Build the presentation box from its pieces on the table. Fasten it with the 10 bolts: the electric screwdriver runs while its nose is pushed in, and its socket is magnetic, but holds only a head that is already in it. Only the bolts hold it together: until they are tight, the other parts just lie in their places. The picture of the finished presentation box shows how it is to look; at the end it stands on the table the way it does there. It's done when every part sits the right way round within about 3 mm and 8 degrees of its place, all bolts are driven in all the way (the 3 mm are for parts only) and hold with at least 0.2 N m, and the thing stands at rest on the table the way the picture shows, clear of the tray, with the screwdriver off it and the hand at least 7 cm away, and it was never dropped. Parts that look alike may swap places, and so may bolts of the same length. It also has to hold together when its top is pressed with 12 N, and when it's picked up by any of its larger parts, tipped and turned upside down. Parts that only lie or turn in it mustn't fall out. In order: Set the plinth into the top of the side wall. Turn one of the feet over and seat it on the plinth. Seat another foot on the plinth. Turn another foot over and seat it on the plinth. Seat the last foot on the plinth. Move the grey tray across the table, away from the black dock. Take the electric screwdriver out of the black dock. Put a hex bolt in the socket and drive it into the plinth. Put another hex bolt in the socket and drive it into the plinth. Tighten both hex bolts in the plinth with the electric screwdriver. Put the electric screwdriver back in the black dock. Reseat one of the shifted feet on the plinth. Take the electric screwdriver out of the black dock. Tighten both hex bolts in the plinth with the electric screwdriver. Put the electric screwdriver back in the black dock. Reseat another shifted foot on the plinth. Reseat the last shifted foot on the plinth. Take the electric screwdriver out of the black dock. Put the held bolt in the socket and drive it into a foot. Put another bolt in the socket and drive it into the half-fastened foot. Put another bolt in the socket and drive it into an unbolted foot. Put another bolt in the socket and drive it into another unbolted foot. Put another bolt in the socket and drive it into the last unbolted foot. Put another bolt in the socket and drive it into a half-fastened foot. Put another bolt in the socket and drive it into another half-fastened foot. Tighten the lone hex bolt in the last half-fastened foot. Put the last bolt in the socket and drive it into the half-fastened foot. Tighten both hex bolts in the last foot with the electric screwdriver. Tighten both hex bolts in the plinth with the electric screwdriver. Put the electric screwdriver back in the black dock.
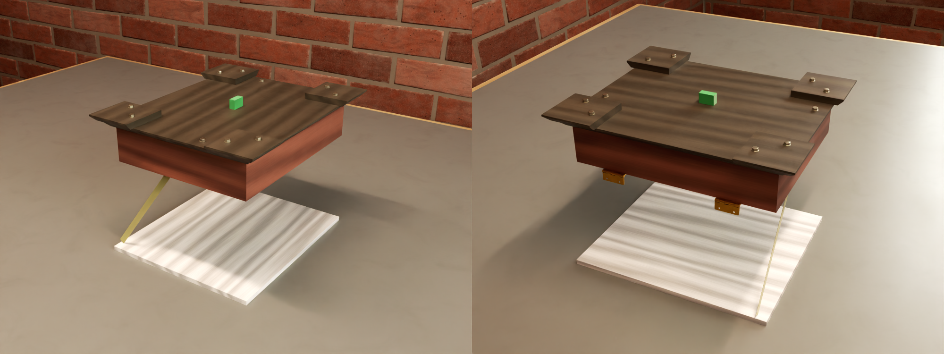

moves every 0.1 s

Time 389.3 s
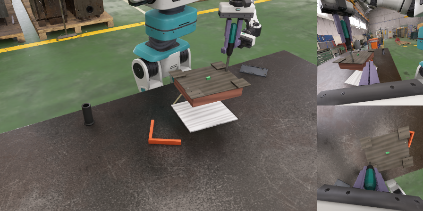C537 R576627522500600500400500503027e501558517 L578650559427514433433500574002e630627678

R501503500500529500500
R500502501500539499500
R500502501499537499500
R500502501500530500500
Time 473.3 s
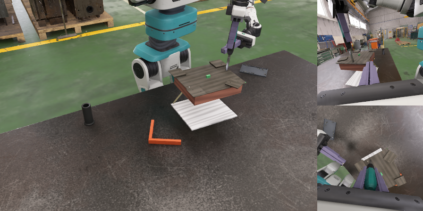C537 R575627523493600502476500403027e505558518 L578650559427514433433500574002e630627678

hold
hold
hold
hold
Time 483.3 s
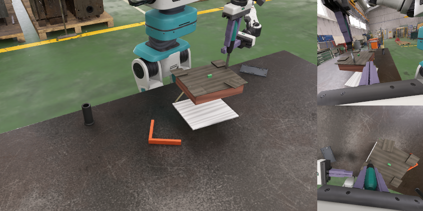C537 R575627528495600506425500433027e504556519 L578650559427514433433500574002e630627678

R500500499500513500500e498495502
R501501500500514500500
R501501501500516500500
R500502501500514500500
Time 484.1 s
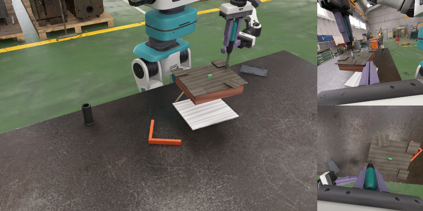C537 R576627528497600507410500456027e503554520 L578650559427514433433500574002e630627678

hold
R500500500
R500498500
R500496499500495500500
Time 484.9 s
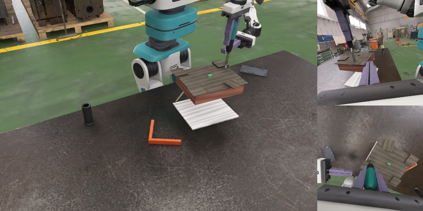C537 R574626528495600505434500425027e504555519 L578650559427514433433500574002e630627678

R495500500500460500500
R496499500500466500500
R497499500500475500500
R499499500500485500500
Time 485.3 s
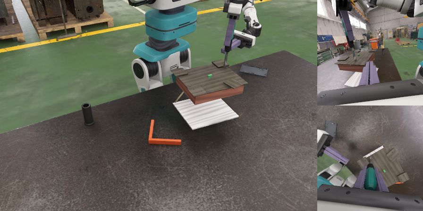C537 R573626528493600502474500403027e503557518 L578650559427514433433500574002e630627678

hold
hold
hold
R500499501500500500500
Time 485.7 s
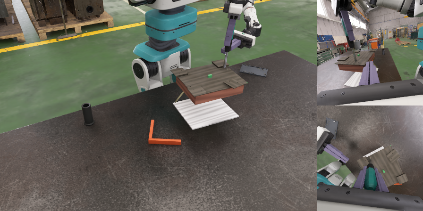C537 R573626528493600502476500403027e504558518 L578650559427514433433500574002e630627678

hold
hold
hold
hold
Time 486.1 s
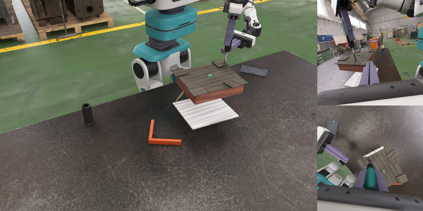C537 R573626528493600502476500403027e504558518 L578650559427514433433500574002e630627678

hold
R502499500
R508500499
R513500499
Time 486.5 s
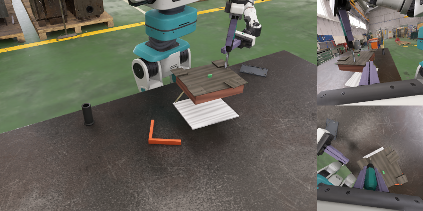C537 R575626527493600502476500403027e505558519 L578650559427514433433500574002e630627678

R509500499
R503500500e503497502
R500501500
R499502501500501500500
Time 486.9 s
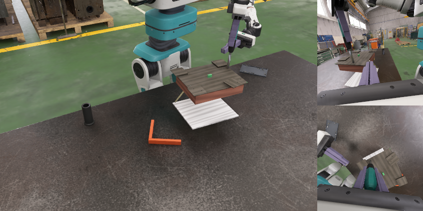C537 R577627527493600502476500403027e507558520 L578650559427514433433500574002e630626678

R499502501500506500500
R500500500500511500500
R500501500500513500500
R500501500500513500500
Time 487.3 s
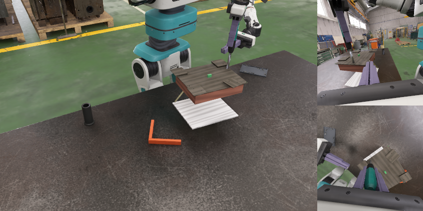C537 R577627528493600503461500408027e507558519 L578650559427514433433500574002e630627678

R500501501500513500500
R500501501500514500500
R500501501500514500500
R500501501500513500500
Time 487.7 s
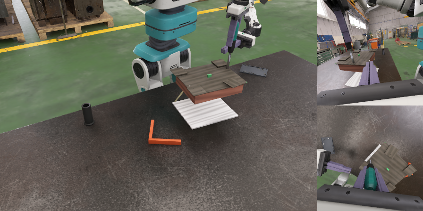C537 R577627528494600504442500418027e506557520 L578650559427514433433500574002e630627678

R500501500500513500500
R500501499500513500500
R501501499500514500500
R502501500500514500500
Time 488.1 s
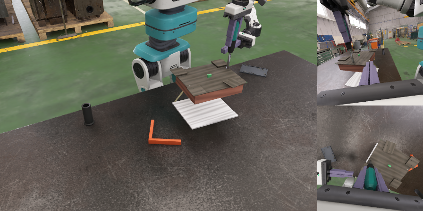C537 R577627528495600506426500432027e506556520 L578650559427514433433500574002e630627678

R501501502500513500500
R501501503500513500500
R500501501501515500500
R500501500501516500500e497496501
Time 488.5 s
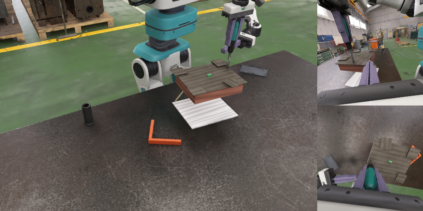C537 R577627529496600507413500450027e506555520 L578650559427514433433500574002e630627678

R500501499500510500500
R500501500500503500500
hold
hold
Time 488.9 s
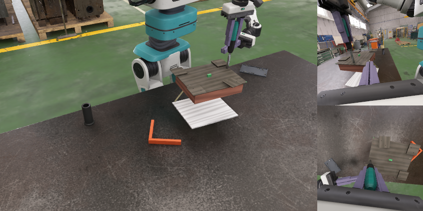C537 R577627529496600507410500456027e505554520 L578650559427514433433500574002e630627678

hold
hold
R500499500
R500497500500498499500
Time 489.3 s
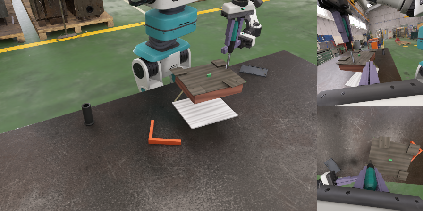C537 R577627529496600507411500455027e505554520 L578650559427514433433500574002e630627678

R499496499500494499500
R498496499500486500500
R497498500499474500500
R497499500499464500500
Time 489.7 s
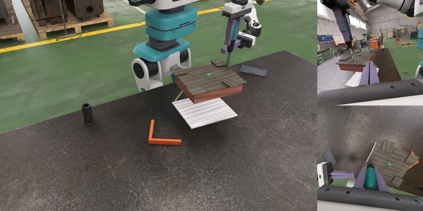C537 R576626528495600505428500431027e505555520 L578650559427514433433500574002e630627678

R496499500500460500500
R496500500501462500500
R497500499500470500500
R498499499500480500500
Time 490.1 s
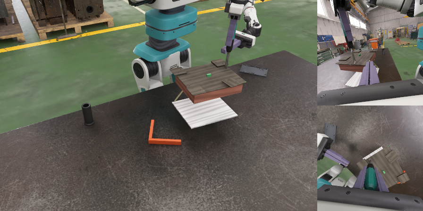C537 R575626528493600502471500404027e505558519 L578650559427514433433500574002e630627678

R499499500500490501500
hold
R500499501500500500500
hold
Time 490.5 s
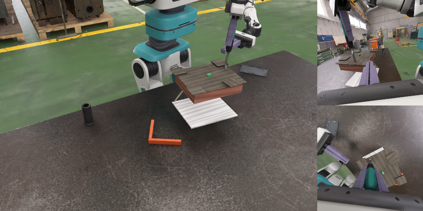C537 R575626528492600502476500403027e505558519 L578650559427514433433500574002e630627678

hold
hold
hold
hold
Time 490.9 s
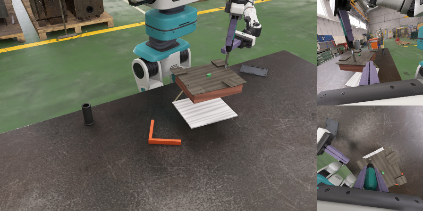C537 R575626528492600502476500403027e505558518 L578650559427514433433500574002e630627678

hold
hold
hold
R501499500
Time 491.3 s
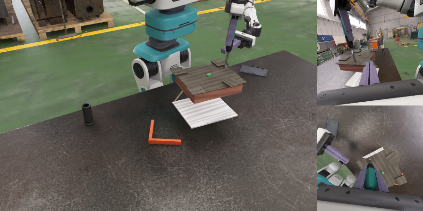C537 R575626528492600502476500403027e505558518 L578650559427514433433500574002e630627678

R504499501
R506500502
R504500501
R501500500
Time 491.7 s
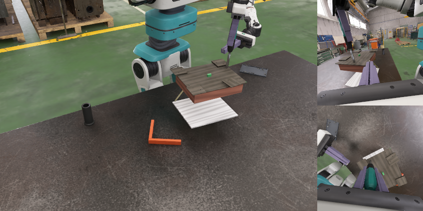C537 R576627528492600502476500403027e507558519 L578650559427514433433500574002e630627678

R499501499
R499502499500502500500
R500501499500507500500e499497501
R500501500500511500500
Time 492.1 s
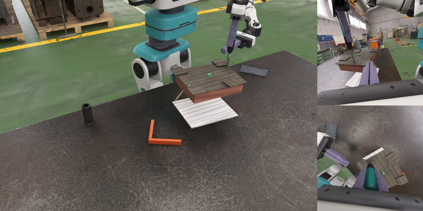C537 R576627528493600502469500405027e507558519 L578650559427514433433500574002e630627678

R500501501500513500500
R499501500500514500500
R499501500500514500500
R498501499500513500500
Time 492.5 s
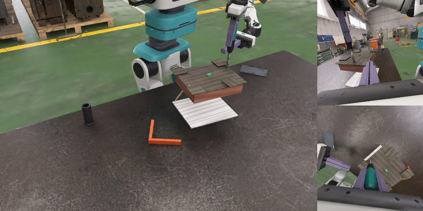C537 R576627528494600504450500413027e506557519 L578650559427514433433500574002e630627678

R499501499500513500500
R500501498500514500500
R501501499500514501500
R501502500499513501500
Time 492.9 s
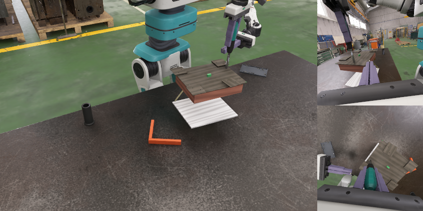C537 R576627528494600506433500426027e505557519 L578650559427514433433500574002e630627678

R500502501499513500500
R499501501500514500500
R498501500500514500500
R499502499500514500500
